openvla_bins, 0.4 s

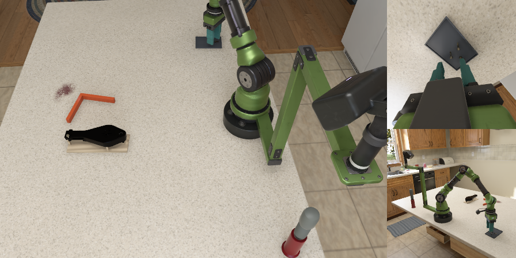R 85 -385 1428, 0 64 77, 57 -63 53, 40. Camera 891, 0 -64 -77

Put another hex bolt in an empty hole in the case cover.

128 129 130 128 128 128 42
